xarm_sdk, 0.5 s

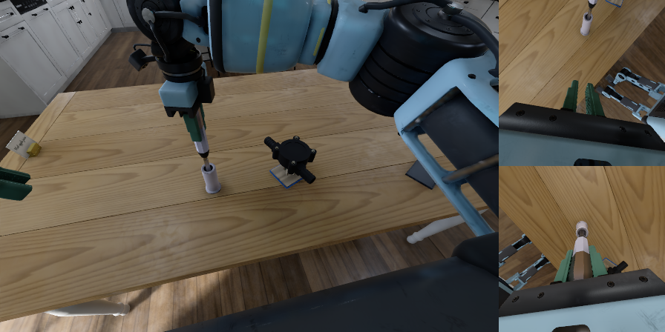R 545 26 988, 1 0 -100, 96 -29 1, 28. L 404 254 1050, 21 -37 -91, -87 -50 0, 15. Base. Head -12 50. Camera 207 -16 1252, 63 -13 -77, -21 -98 0
right.set_servo_cartesian([544.7, 26.5, 988.0, 179.5, -0.4, 73.0])
right.set_gripper_position(213)
left.set_servo_cartesian([403.7, 253.7, 1050.2, 179.8, -25.0, -59.8])
left.set_gripper_position(117)
base.move(0.0, 0.0, 0.0)
head.move(-11.9, 50.1)

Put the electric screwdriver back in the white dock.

right.set_servo_cartesian([544.3, 26.1, 939.8, 179.6, -0.4, 72.9])
right.set_gripper_position(4)
left.set_servo_cartesian([403.5, 253.6, 1050.3, 179.8, -25.0, -59.8])
base.move(-0.1, 0.2, 0.0)
